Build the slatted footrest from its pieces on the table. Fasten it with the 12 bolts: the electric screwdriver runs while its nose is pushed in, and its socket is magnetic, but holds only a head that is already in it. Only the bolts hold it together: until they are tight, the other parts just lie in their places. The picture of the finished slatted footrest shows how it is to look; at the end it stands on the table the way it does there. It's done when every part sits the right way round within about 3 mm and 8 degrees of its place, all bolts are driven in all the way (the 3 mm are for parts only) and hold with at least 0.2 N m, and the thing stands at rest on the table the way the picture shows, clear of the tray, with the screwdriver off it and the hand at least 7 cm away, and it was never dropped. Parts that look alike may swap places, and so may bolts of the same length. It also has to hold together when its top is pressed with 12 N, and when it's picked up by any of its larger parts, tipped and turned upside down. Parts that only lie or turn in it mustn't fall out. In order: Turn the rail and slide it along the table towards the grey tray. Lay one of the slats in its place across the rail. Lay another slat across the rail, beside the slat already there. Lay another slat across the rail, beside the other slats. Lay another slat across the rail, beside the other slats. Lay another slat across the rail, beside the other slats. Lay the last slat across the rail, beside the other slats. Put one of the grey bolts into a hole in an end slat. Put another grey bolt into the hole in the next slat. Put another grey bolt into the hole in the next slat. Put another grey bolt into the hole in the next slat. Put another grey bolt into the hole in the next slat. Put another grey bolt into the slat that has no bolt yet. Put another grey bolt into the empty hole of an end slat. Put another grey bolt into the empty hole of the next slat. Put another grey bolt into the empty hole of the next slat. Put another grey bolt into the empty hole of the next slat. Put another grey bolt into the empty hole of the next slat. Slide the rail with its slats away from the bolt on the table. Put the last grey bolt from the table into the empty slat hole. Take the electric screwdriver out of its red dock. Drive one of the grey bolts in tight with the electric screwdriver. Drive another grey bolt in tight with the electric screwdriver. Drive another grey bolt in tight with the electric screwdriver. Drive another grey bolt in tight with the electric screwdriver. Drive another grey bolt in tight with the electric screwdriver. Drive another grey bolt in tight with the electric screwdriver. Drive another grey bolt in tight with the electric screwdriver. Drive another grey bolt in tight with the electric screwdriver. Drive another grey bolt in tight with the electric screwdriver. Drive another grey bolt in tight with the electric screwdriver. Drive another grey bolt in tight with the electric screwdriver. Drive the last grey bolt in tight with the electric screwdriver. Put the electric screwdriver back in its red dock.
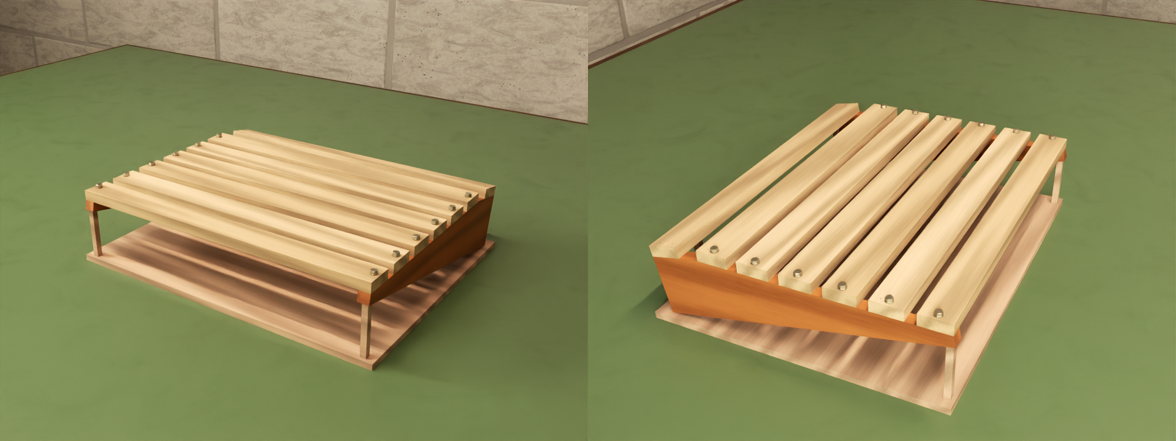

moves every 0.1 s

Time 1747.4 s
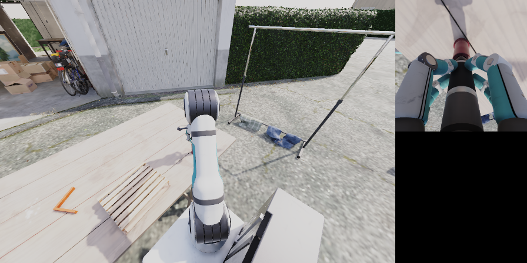C542 R493672418500600500567500574029t500477645i522492645m514518645r487517644l479493645e502554334 E452541

R500479499
R500473499
R500468500
R500464501
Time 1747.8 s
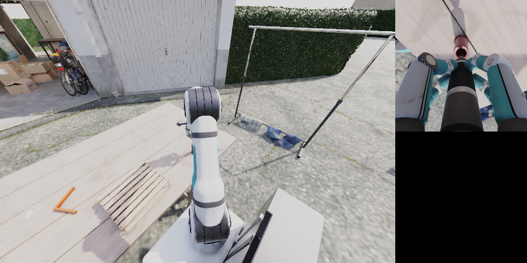C542 R493661419500600500567500574029t500477645i522492645m514518645r487517644l479493645e502551330 E452541

R500462501
R501463499
R501468498
R500476498
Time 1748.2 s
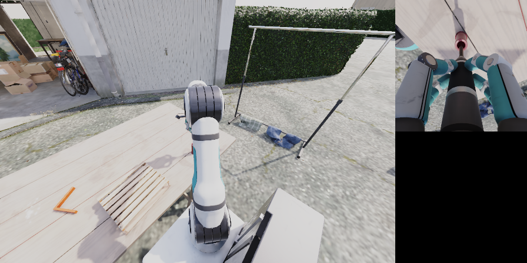C542 R493647419500600500567500574029t500477645i522492645m514518645r487517644l479493645e503548325 E452541

R500484499
Rm476469470
hold
hold
Rr523471472
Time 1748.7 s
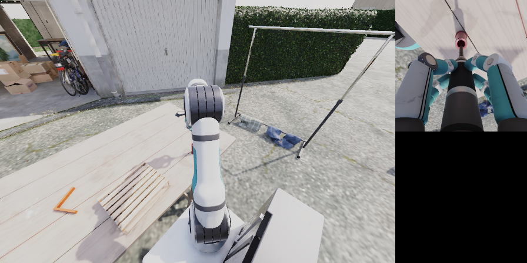C542 R493645419500600500567500574029t500477645i522492645m514518645r487517644l479493645e503547324 E452541

hold
hold
hold
hold
hold
hold
hold
hold
hold
hold
Rl536511471
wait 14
Rm476470469
hold
hold
hold
hold
hold
E504500
E521503
E550508
E585514
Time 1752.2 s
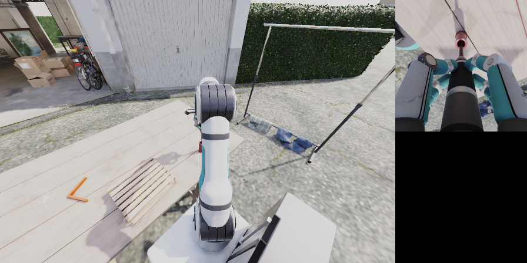C543 R515645418500600500575500566029t500477645i522492645m514518645r487517644l479493645e514547323 E459542

E616519
E637523
E644524
E637523
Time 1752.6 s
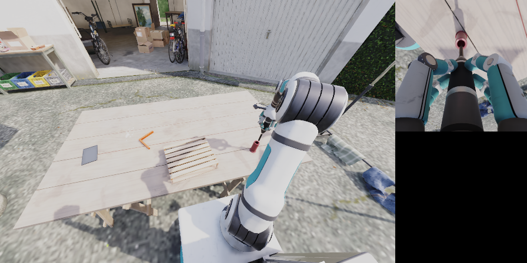C548 R616643380500600500599500515029t500477645i522492645m514518645r487517644l479493645e564544300 E491548

E617519
R499497499 E586514
hold
Rr524471472
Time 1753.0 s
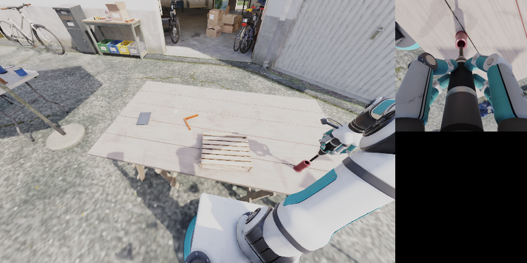C551 R662641329500600500598500480029t500477645i522492645m514518645r487517644l479493645e585543272 E512551

R499498499
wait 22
Rm475470469r524472471
hold
R498498500
R494498503500499501500
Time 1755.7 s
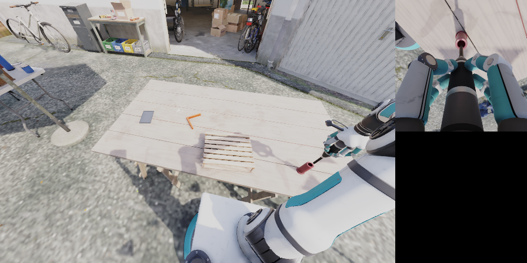C552 R663641327500600500598500478029t500477645i522493645m513518645r487517644l479493645e586543271 E513551

R487498506500497501500
R479499512500494500500
R471499517500492500500
R463499522501490500500
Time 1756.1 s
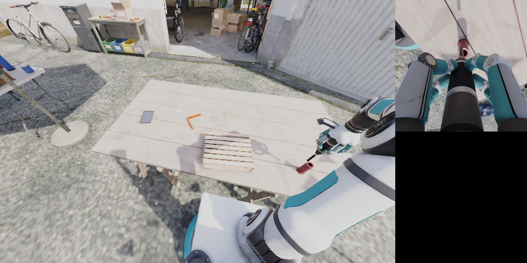C552 R655642332499600499599501486029t500477645i522493645m513518645r487517644l479493645e582542272 E513551

R457500525501488501500
R455500527500487501500
R455500527500488501500
R455500526501488501500
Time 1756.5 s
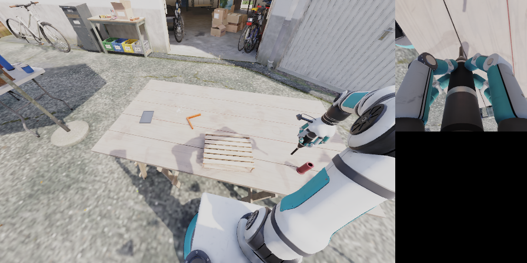C552 R640642342499600499600501502029t500477645i522493645m513518645r487517644l479493645e576540274 E513551

R456499526501487501500l536510471
R456500526501487501500
R456501527501488501500
R456501528501488501500
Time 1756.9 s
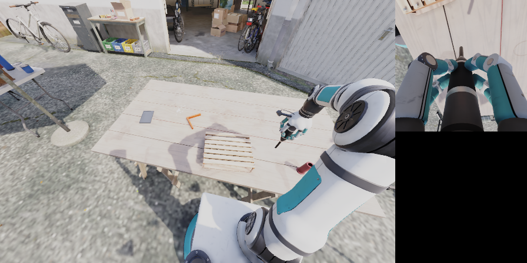C552 R619643356498600500598502522029t500477645i522493645m513518645r487517644l479493645e570539277 E513551

R457500528500488501500l536511471
R458500527500488501500
R459501526501488501500
R463501522501489501500
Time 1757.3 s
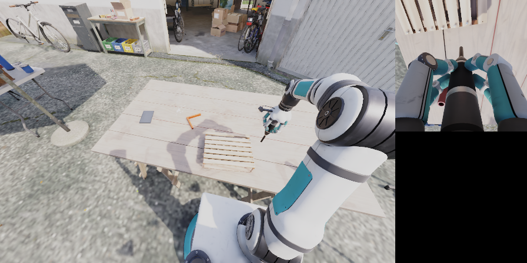C552 R601645368497600499592503539029t500478645i522493645m513518645r487517644l479493645e566541282 E513551

R469499517501491501500
R478498511501494501500
R486498507501496501500
hold
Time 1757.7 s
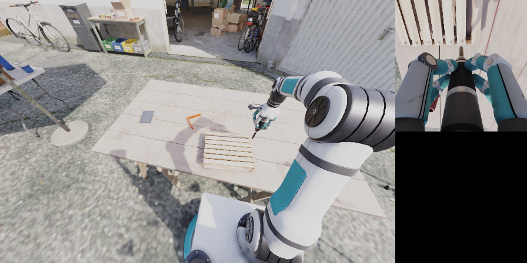C552 R591645374497600500587503548029t500478645i522493645m513518645r487517644l479493645e563542285 E513551

R499498500
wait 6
Ri463513469
hold
hold
hold
hold
hold
Ri462512469r525472471
hold
hold
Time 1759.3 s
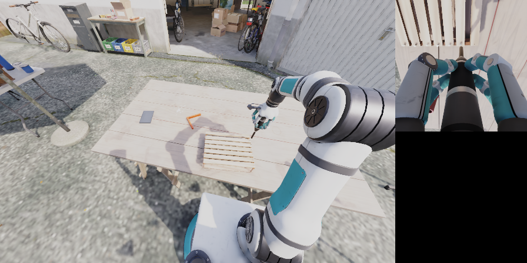C552 R590645374496600500587503549029t500478645i522493645m513518645r487517644l479493645e563542285 E513551

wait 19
R501500499m476469468
R500503498
R500507498
R499507498
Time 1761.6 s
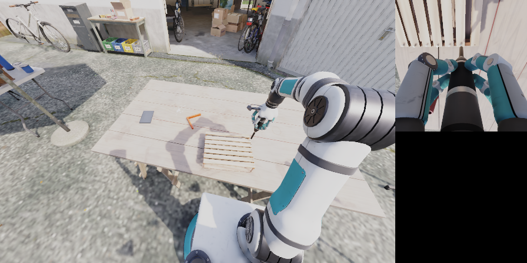C552 R590647374496600500587503549029t500478645i522493645m514518645r487517644l479493645e563542286 E513551

R499506499499500500500
R500503499
hold
Rt501528481
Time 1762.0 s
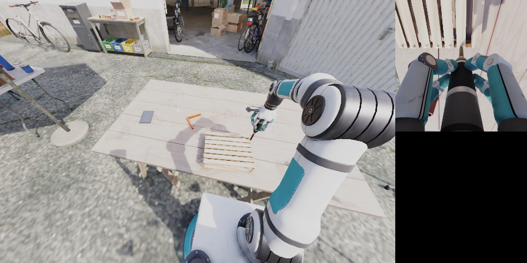C552 R590649374496600499587504549029t500478645i522493645m514518645r487517644l479493645e564543287 E513551

Rt501528481
Rt501528481m475469468
R500498499t501528481
Rt501528481
Rt501528481l535511472
Rt501528481
Rt501528481
Rt501528481
Rt501528481
Rt501528481
Rt501528481
Rt501528481
Rt501528481
Rt501528481
Rt501528481
Rt501528481
Rt501528481
R501499498t501528481
R501500499t501528481
R501500500t501528481
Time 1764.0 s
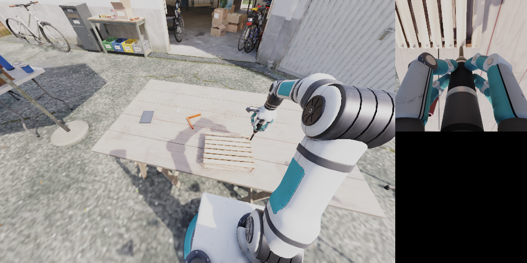C552 R590650374496600499587504549029t500478645i522492645m514518645r487517644l479493645e564543287 E513551

Rt501528481
R499499500t501528481
R498499499t501528481
R499499497t501528481
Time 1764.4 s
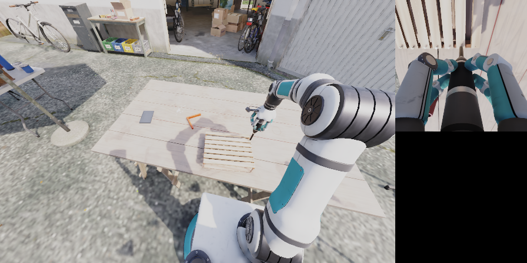C552 R589650375496600499587504549029t500478645i522492645m514518645r487517644l479493645e564543287 E513551

R500499496t501528481
R502499496t501528481
R503499497t501528481
R504499498t501528481
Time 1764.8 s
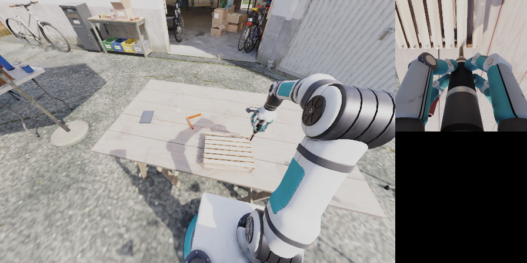C552 R590650374496600499587504549029t500478645i522492645m514518645r487517644l479493645e564543287 E513551

R504499499t501528481
R504499501t501528481i462513469
R502499502t501528481
R500499502t501528481
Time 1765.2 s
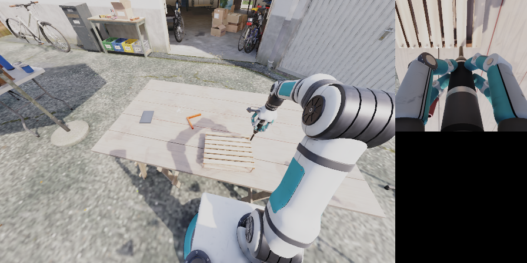C552 R591650374495600499587505549029t500477645i522492645m514518645r487517644l479493645e565543288 E513551

R499499502501500499500t501528481
R498499501t501528481
R497499499t501528481i463513469
R497499496t501528481
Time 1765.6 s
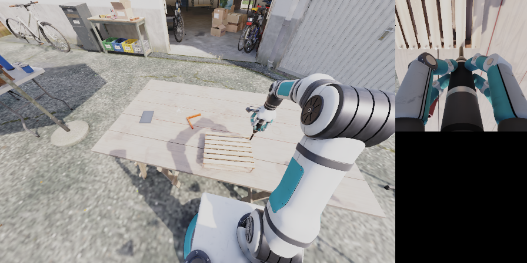C552 R589651374496600499587504549029t500478645i522493645m513518645r487517644l479493645e564543288 E513551

R499497495t501528481
R502497496t501528481
R504498497t501528481
R504498498t501528481
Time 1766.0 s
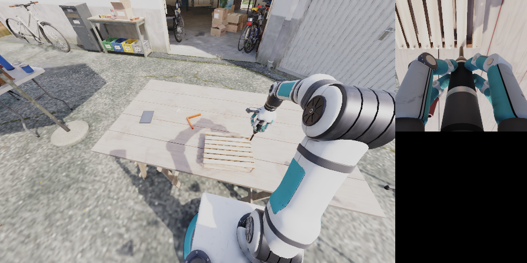C552 R590650373496600500587504549029t500478645i522493645m514518645r487517644l479493645e564542287 E513551

R503498500t501528481
R501498501t501528481
R499498501t501528481
R499499500t501528481
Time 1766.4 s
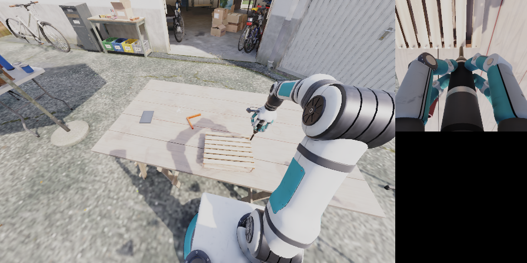C552 R590651374496600500587504549029t500478645i522493645m514518645r487517644l479493645e564543287 E513551

R500500499t501528481
Rt501528481
Rt501528481
Rt501528481
Rt501528481
Rt501528481
Rt501528481m474469467
R500499499t501528481
R500498499t501528481
Rt501528481
R500498500t501528481
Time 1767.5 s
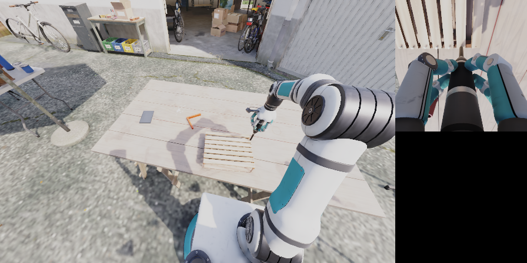C552 R590651374496600499587504549029t500478645i522493645m513518645r487518644l479493645e564543287 E513551

Rt501528481
R501498500t501528481
R502498499t501528481
R503499498t501528481
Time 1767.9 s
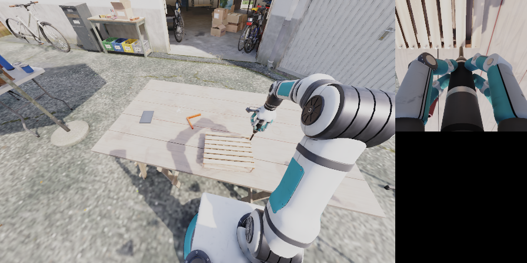C552 R590651374496600499587504549029t500478645i522493645m513518645r487517644l479493645e564543288 E513551

R502499497t501528481
R501499497t501528481
R500499497t501528481
R499498497t501528481
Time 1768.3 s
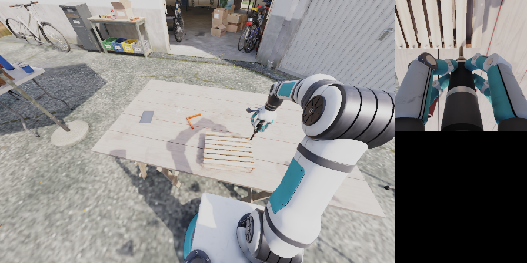C552 R590651374496600500587504549029t500478645i522493645m514518645r487517644l479493645e564543287 E513551

R498499498t501528481
hold
R499499501
hold
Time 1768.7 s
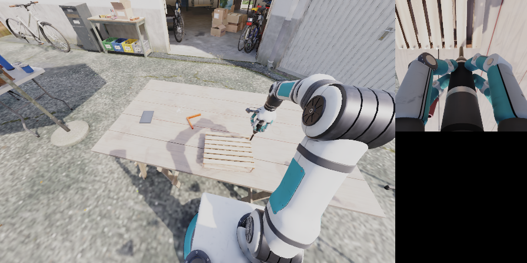C552 R590651374496600500587504549029t500478645i522493645m513518645r487518644l479493645e564543287 E513551

R501499501
R503498500t501527482
R504498499r525472470
R503498498
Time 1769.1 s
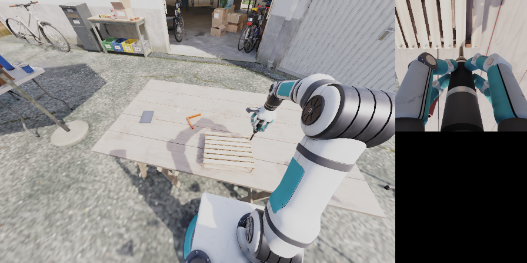C552 R590651374496600499587504549029t500478645i522493645m513518645r487517644l479493645e564543287 E513551

R502499497
R501499497
R500499498
R499499500
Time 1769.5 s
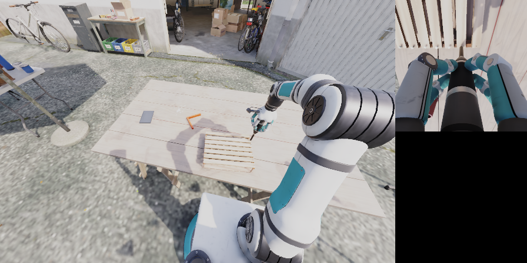C552 R590651374496600500587504549029t500478645i522493645m513518645r487517644l479493645e564543287 E513551

Rt501528482
Rt501528482
hold
hold
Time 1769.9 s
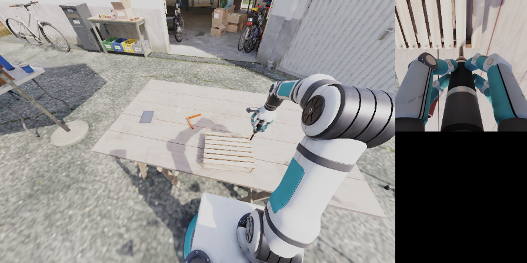C552 R590651374496600499587504549029t500478645i522493645m513518645r487517644l479493645e564543287 E513551

hold
Rt501527482
Rt501527482
R500500499t501527482
R500501499t501527482
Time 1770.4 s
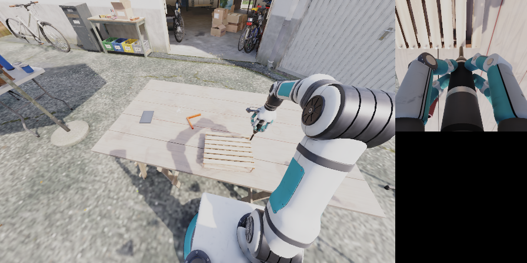C552 R590651374496600499587504549029t500478645i522493645m513518645r487517644l479493645e564543288 E513551

R501502499t501528482
R501503499t501527482
R501503499t501527482
R501503499t501527482
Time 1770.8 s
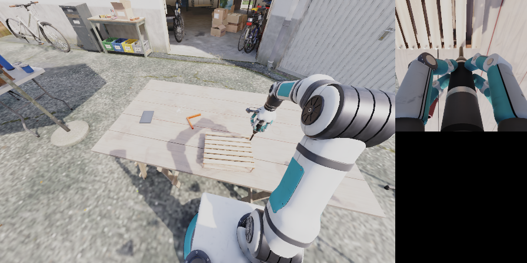C552 R590651374496600499587504549029t500478645i522492645m513518645r487517644l479493645e564543288 E513551

R501503499t501527482l535511473
R501503498t501528482
Rt501528482
Rt501527482
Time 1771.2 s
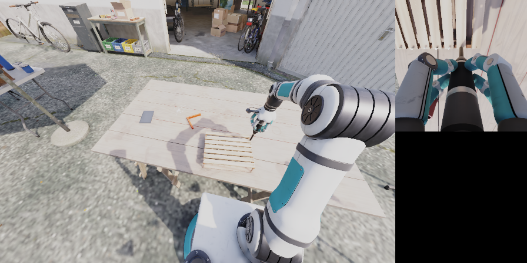C552 R590652374495600499587504549029t500478645i522492645m513518645r487517644l479493645e564543288 E513551

Rt501527482
R501503499t501527482
Rt501527482
Rt501527482
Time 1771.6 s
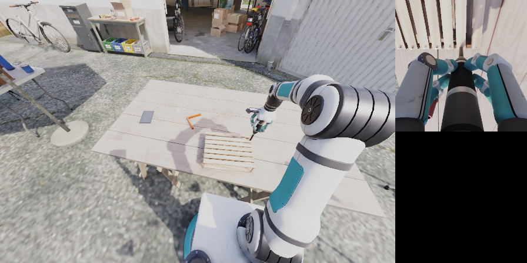C551 R590652374495600499587504549029t500477645i522492645m513518645r487517644l479493645e565543288 E513551

R500503498t501528482
Rt501528482
Rt501527482
Rt501527482
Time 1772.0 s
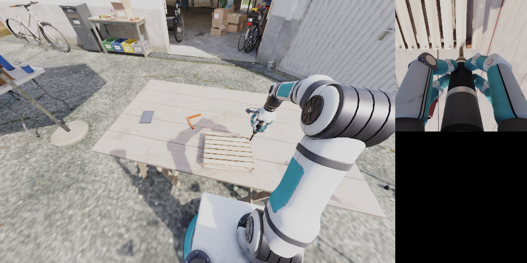C552 R590652374496600499587504549029t500478645i522492645m513518645r487517644l479493645e564543288 E513551

Rt501527482
Rt501527482
Rt501527482
Rt501527482
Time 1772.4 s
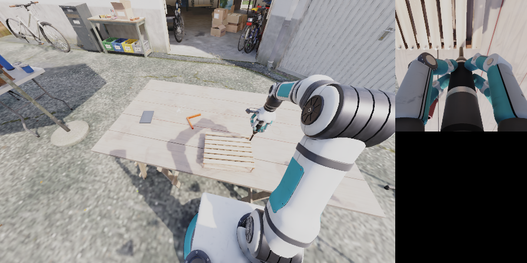C552 R590652374496600499587504549029t500478645i522492645m513518645r487517644l479493645e564543288 E513551

R501503499t501527482
Rt501527482
Rt501527482
R500503498t501527482
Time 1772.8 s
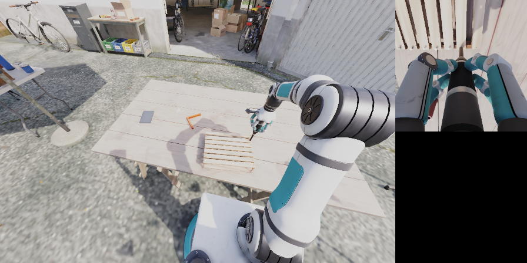C552 R590652374496600499587504549029t500477645i522492645m513518645r487517644l479493645e564543288 E513551

Rt501527482i463514469
Rt501527482
Rt501527482
Rt501527482m474469466
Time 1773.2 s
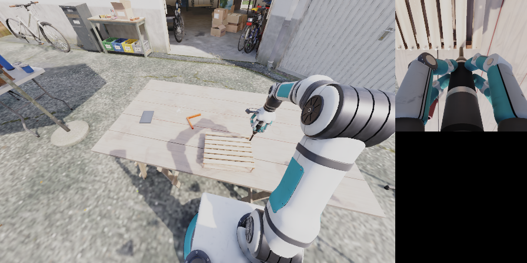C552 R590653374496600499587504549029t500478645i522493645m513518645r487517644l479493645e564543288 E513551

R501503499t501527482
Rt501527482
Rt501527482
Rt501527482
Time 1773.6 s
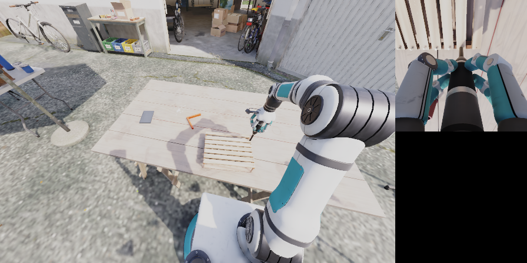C552 R590653374496600499587504549029t500478645i522493645m513518645r487517644l479493645e564543288 E513551

R500503499t501527482
Rt501527482
Rt501527482
Rt501527482
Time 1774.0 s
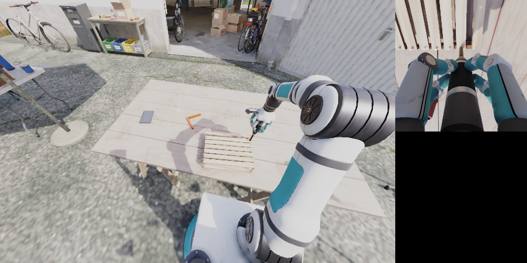C552 R590653374496600499587504549029t500478645i522493645m513518645r487517644l479493645e564544289 E513551

R501503499t501527482
Rt501527482i463513469
Rt501527482
Rt501527482
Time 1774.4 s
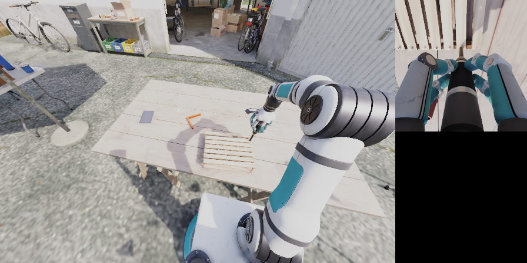C552 R590653374496600499587504549029t500478645i522493645m513518645r487517644l479493645e564544289 E513551

R501503498t501527482
Rt501527482
Rt501527482
Rt501527482
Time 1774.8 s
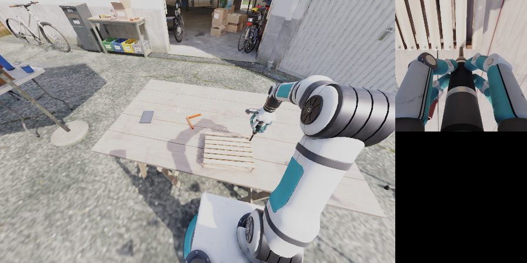C552 R590653374496600499587504549029t500478645i522492645m513518645r487517644l479493645e564544289 E513551

Rt501527482l534512473
Rt501527482
Rt501527482
Rt501527482
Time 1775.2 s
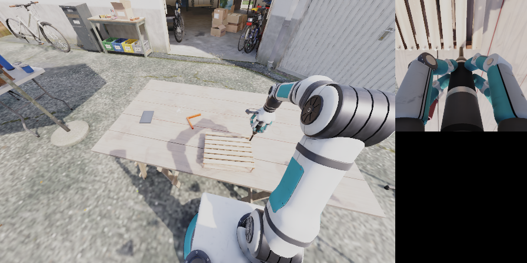C552 R590653374496600499587504549029t500478645i522492645m513518645r487517644l479493645e564544289 E513551

Rt501527482
Rt501527482i463514469
Rt501527482i463517469m472470467r521470471l535507474
Rt501527482i463517469
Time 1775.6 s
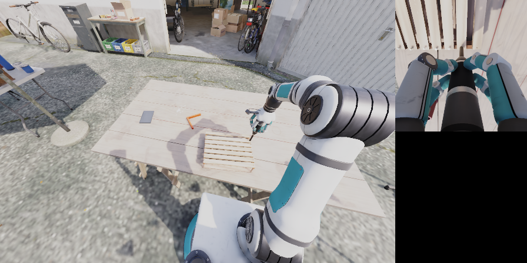C552 R590653374496600499587504549029t500478645i522491645m515518645r489518644l480495645e564544289 E513551

Rt501527482m472470466
Rt501527482r522470471
Rt501527482i463517469
Rt501527482r522470471l535508473
